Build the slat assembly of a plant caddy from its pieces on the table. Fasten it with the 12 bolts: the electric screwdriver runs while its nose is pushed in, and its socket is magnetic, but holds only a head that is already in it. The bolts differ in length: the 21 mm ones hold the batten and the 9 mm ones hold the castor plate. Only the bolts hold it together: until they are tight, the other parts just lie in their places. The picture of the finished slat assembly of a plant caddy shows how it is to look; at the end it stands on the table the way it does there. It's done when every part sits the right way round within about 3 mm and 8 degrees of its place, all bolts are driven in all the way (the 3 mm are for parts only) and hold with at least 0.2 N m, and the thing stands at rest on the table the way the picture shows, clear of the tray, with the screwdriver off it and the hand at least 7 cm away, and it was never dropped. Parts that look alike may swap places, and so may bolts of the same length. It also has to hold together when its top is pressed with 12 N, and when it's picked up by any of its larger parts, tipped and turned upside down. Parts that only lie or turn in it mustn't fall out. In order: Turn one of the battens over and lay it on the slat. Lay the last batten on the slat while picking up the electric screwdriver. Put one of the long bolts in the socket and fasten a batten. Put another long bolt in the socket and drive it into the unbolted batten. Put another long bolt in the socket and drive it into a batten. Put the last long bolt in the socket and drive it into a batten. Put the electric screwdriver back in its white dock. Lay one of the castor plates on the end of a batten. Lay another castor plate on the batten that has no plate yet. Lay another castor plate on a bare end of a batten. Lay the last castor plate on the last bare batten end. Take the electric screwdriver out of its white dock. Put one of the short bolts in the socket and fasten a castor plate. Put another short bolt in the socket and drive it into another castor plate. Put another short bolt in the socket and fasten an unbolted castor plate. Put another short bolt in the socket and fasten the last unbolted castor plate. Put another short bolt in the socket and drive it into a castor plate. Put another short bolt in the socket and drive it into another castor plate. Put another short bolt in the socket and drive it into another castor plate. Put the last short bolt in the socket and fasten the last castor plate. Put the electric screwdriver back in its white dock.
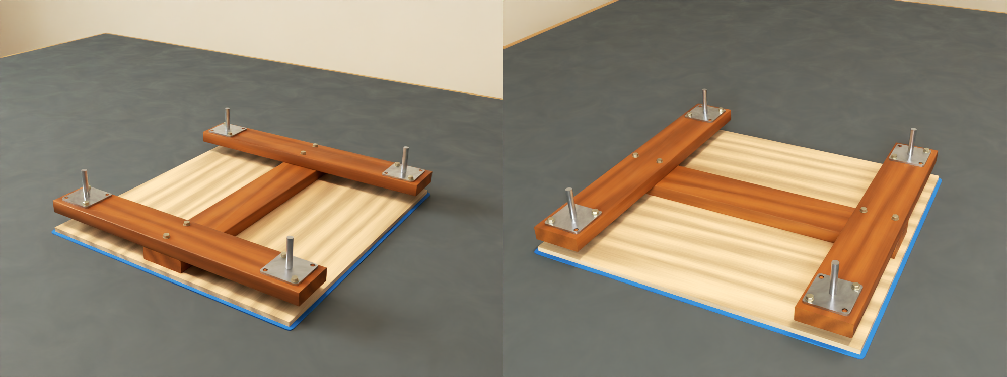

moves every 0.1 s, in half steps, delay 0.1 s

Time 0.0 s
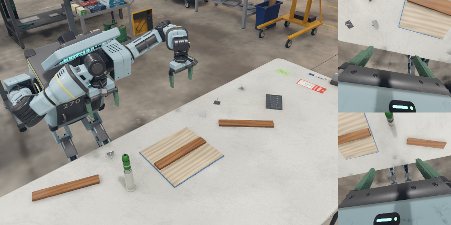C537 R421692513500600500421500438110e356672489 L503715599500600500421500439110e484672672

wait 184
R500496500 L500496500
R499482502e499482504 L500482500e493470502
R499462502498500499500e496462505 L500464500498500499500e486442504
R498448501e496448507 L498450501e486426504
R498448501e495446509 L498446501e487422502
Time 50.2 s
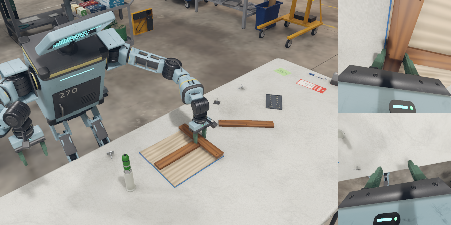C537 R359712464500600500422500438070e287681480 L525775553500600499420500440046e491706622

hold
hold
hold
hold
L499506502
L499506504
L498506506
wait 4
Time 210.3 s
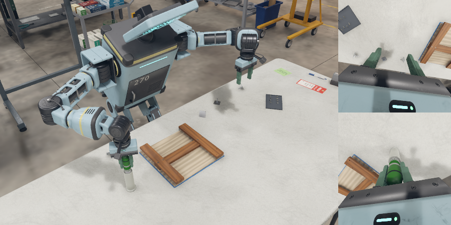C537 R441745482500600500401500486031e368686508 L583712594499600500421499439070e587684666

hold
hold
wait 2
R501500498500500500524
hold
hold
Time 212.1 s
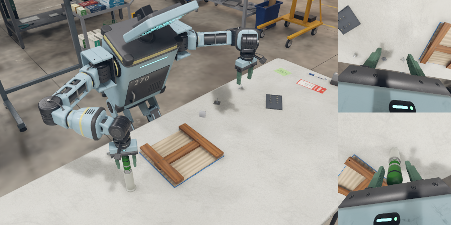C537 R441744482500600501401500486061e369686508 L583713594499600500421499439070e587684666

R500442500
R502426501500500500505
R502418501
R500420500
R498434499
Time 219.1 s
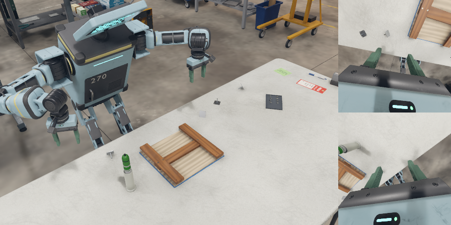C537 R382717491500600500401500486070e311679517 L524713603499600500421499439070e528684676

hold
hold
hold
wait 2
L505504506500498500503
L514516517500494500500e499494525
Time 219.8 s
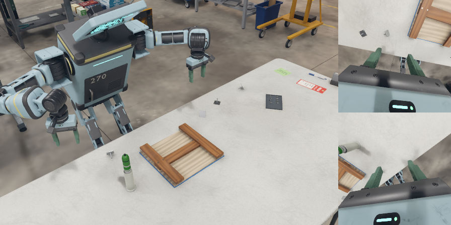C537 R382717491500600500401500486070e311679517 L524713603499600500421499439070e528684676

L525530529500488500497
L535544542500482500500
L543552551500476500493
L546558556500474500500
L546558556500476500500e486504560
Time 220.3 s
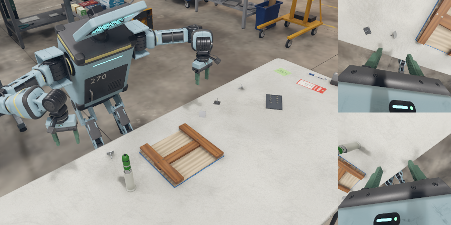C537 R382717491500600500401500486070e311679516 L532722612499600500430499428066e526685687

L546556556500476500500
L549554559501476498497
L549558559501476498507
L547558558500474500500
L547558558500474500500
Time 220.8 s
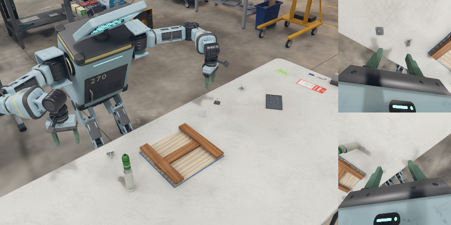C537 R382717491500600500401500486070e311679516 L546739630500600500451500413063e522687702

L547560558501476498497
L546562556501476498507
L538564545500478500500
L525570529500486500500
L512572514
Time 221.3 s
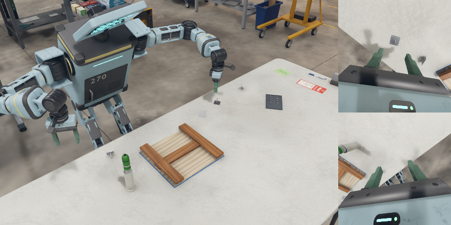C537 R382717491500600500401500486070e311679516 L557757644499600500471500404060e518688709

L505562506
L500542500
L499518498
hold
L500500500
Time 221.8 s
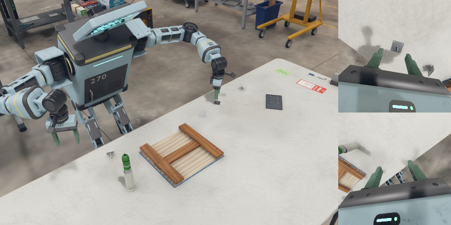C537 R382717491500600500401500486070e311679516 L558768645500600500472500404060e519691707

hold
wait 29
L501502498500500500470
L500516492498506499500
L500532487498512499463
L500540492
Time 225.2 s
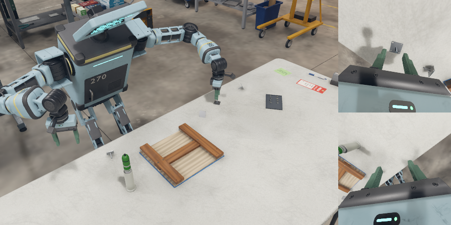C537 R382717491500600500401500486070e311679516 L558770644500600500470500405045e519691707

L501538496e505506485
L500522500
hold
hold
hold
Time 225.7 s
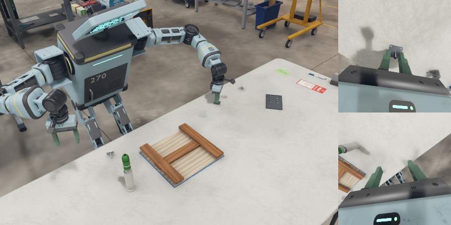C537 R382718491500600500401500486070e311679517 L558777643500600499467500406022e520693704

hold
hold
hold
hold
L500500500500500500478
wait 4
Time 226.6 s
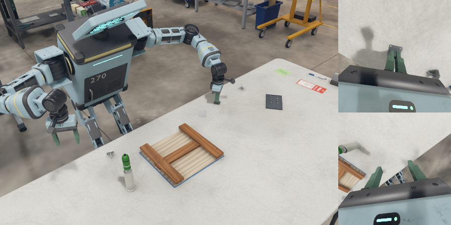C537 R382717491500600500401500486070e311679517 L558777643500600499467499406005e520693704

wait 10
R501502502 L500498500
R508510515500498500500 L500480500
R518522531500496500500 L501454498
R530534547500494500500 L500428500
R540544560500492500500 L498412499
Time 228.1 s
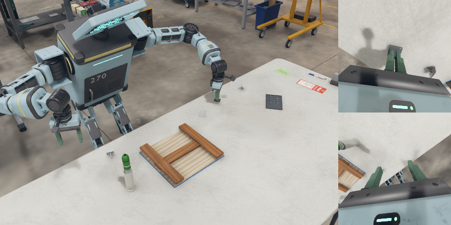C537 R385721496500600500401500484070e311679516 L558770643500600499467499406005e520692705

R543548570500490500500 L491416489502502501500
R543550572500490500500 L483428474502504501500
R543552570501492498500 L472448454500510500500
R543554570501492498500 L462468438500516500500
R543554570500490500500 L452486425500520500500
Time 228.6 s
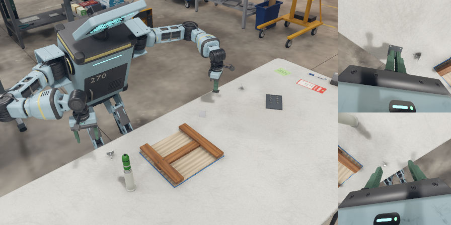C537 R395733513500600500403500476070e318684514 L555752637500600499463500407005e520688706

R545550570502490501500e553518485 L446496416500520500500e521510446
R545552570502490499500 L443500413500520500500
R542554567501490498500 L441500413499520502500
R532562554 L439500412499520502500
R519570533500496500500 L441500413500520500500
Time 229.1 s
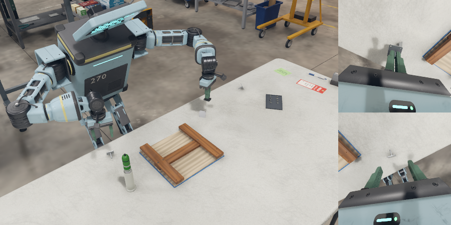C537 R408750534500600500406500467070e333691510 L538750612500600500445500417005e525692690

R510566514 L441500413498520499500e508510419
R503554503 L441500413498520499500
R500532500 L443500413500520500500
L443502413500520500500
L443500413500520500500e490504409
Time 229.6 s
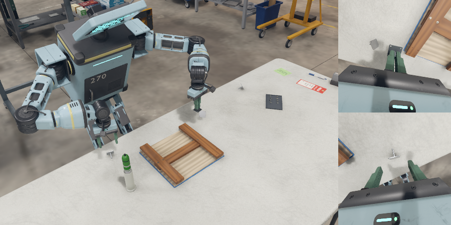C537 R410763537500600500406500466070e338699511 L522750588500600500430500429005e527695668

L444502416500520500500
L454520431498516499500
L470544455498510499500
L487558479
L497554495
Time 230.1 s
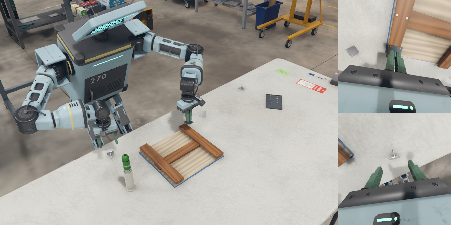C537 R410763537500600500406500466070e338699511 L511757570500600500420500439005e523699647

L499534502
hold
hold
hold
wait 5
L495504511
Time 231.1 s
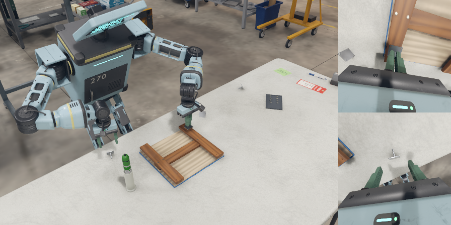C537 R410763537500600500406500466070e338699511 L511762570500600499421500439005e522702647

L482510530502502501500
L476520539502504501500
L480526531e504504522
L486522519
L496510507
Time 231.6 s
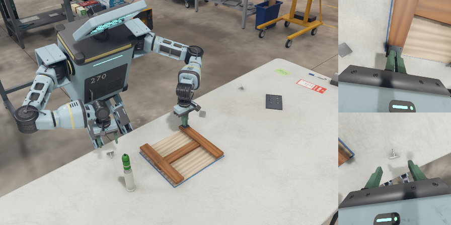C537 R410763537500600500406500466070e338699511 L506767577500600500420500441005e523704652

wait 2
R500500500
L498500499
L499504498
L499508498
hold
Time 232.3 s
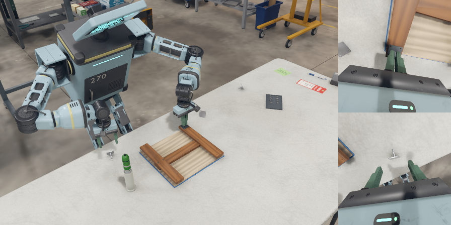C537 R410763537500600500406500466070e338699511 L506768578500600500420500441005e523704652

L500502500
hold
L500504500
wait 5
L501504502
L501504504
hold
L499504504
hold
hold
hold
hold
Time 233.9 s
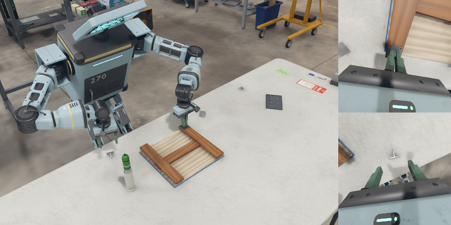C537 R410763537500600500406500466070e338699511 L506769578500600500420500441005e523705653

hold
L499504502
L501504496
hold
L501504496
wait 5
L499504496498500499540e495522503
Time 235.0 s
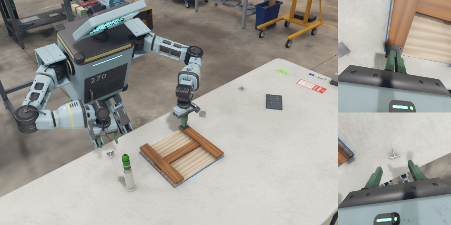C537 R410763537500600500406500466070e338699511 L506769578500600500420500441005e523705652

L499504496498500499540
L500504500500500500540
L502498501500500500528
hold
L500500500
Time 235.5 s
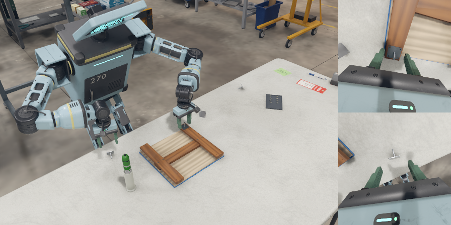C537 R410763537500600500406500466070e338699511 L506769577500600500419500441054e522707652

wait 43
R500502500500500500495
R501514498500498500500
R501530496500496500492
R501548496500496500500
R501560498500496500497
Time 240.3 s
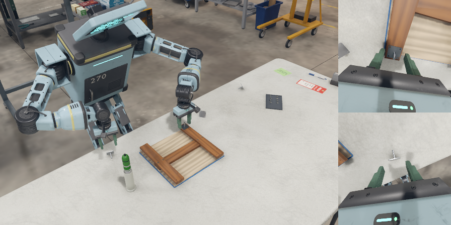C537 R410766537500600500407500464058e338700511 L506769577500600500420500441054e522707652

R499554498
R500540500
R500524500
hold
hold
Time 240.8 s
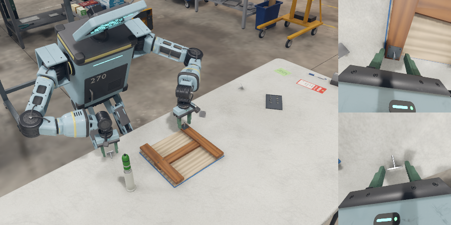C537 R410779536500600500407500463055e339706513 L506769577500600500420500441054e522707652

hold
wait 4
R500500500500498500460
R500500500500498500460
R500500500500500500460
R500500500500500500461
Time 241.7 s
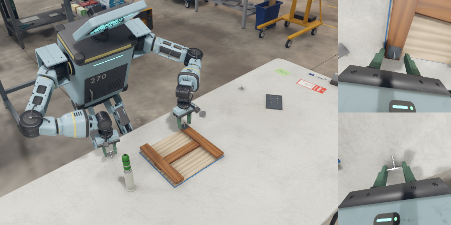C537 R410779536500600500408500462039e339706513 L506769577500600500420500441054e522707652

hold
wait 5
R500490500 L500490500
R498468499 L500470500
R498442499 L500444500
R500420500 L498420499
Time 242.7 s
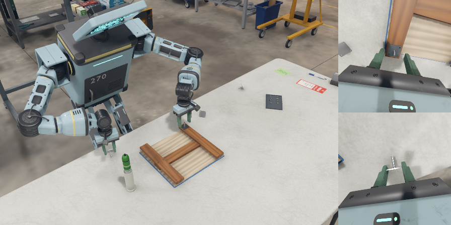C537 R410774536500600500408500462037e338705512 L506765577500600500420500441054e523706652

R502408501e499452491 L492406498496500505500
R504406501 L480404496488500517500
R506414502502506501500 L471406493479500527503
R510426503503518497500 L463406493475500534500
R515438505506534495500 L457402491471498539500
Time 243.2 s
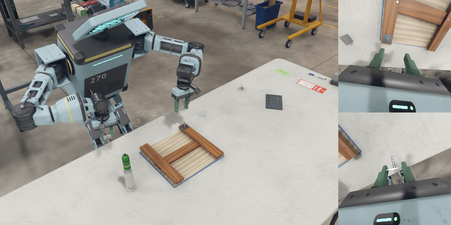C537 R411750536501600501406501465037e338694510 L501739576486598488421481442057e525698656

R519454508511554493500 L455404490471498539495e508488534
R522466509514568490500e496490499 L457404491471500539500
R524476510516572490500 L457398489471500541500
R528478511517572493500 L459396490471500541500
R528482511519572493500 L459398491471500541500
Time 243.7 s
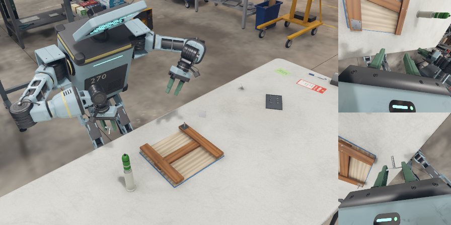C537 R416739539511599509403509522037e337690510 L489711573452579462436439452052e527696664

R528482511521572494500 L457408489473498540500
R528484511524572497500e500498500 L453428481475498534503
R529482509526572497500 L448460473482500526500
R529482509527570500500 L442500463491500514500
R526482510529568501500 L445526460496500505495e492514464
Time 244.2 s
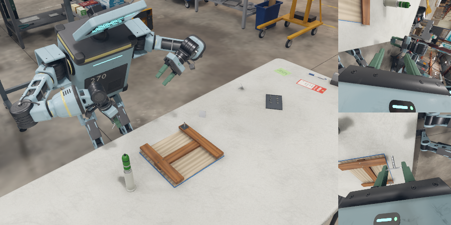C537 R424734542524595518439500580037e338690510 L476693568433552447459415468055e526699665

R528480511529568501500 L454530465
R528480511532568504500 L469522478
R528484511534568504500 L486514491
R528482511536566507500
R528480511537564507500
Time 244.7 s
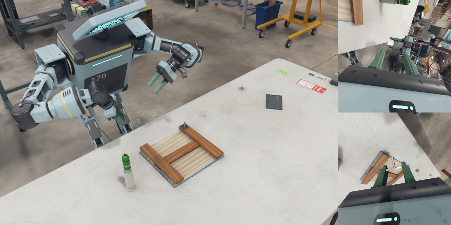C537 R432729545535589528499471596037e339692510 L467698562432551447460414469050e525702658

R528480511537562507500e504498499
R528480511539562510500
R526478510543562511500
R527480508545560512500
R527480508546558512500
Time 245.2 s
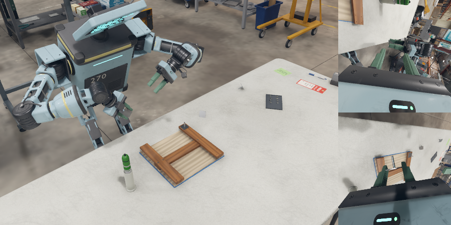C537 R439723548546581536553442562037e340692510 L467698562432551447460414469050e525702658

R528480511546556514500
R528480511547556517500
R528480511549554517500e509496499
R528478511551552518500
R526478510553550518500
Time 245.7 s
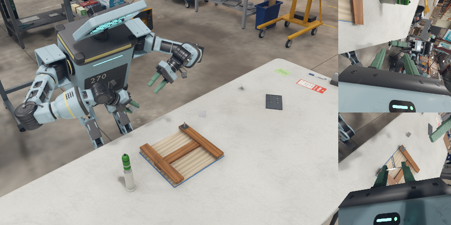C537 R447718551556571544579439497037e342693510 L467698562432551447460414469050e525702658

R527478508555548519500
R527480508554548521500
R527478508554546521500
R526478510556542521500
R522482509552536520500
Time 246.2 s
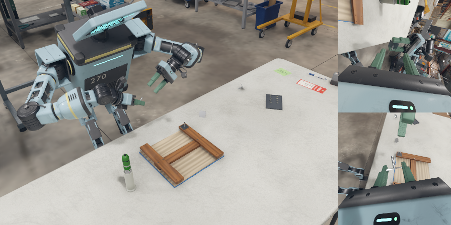C537 R455712553564558550573473437037e345693510 L467698562432551447459414469050e525702658

R519486506541528517500
R511490504526518510500
R506494502511508504500
hold
R500500500500500500500
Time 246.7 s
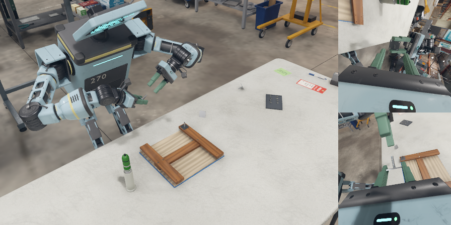C537 R458709554568552553561500421037e347694510 L467698562432551447459414469050e525702658

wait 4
L500500500500500500485
L494504494501500498500
L484514485501500498480
L474522477
L465526472501500498497
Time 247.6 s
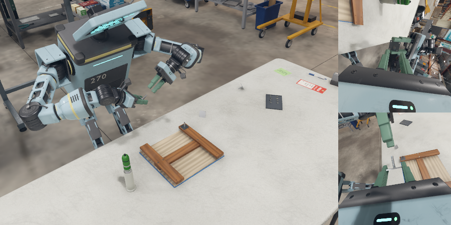C537 R458709554568552553562500421037e347694510 L466700560433552447459414469021e524703656

L466526473
L473520479
L483514488
hold
hold
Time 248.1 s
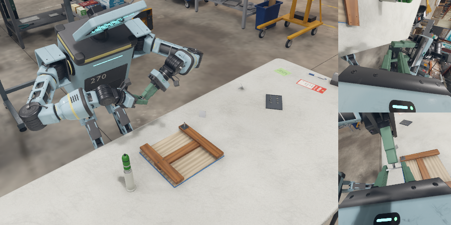C537 R458709554568552553562500421037e347694510 L458706554433553447458415468018e522705650

hold
hold
L501500498500502500482
hold
L500500500
hold
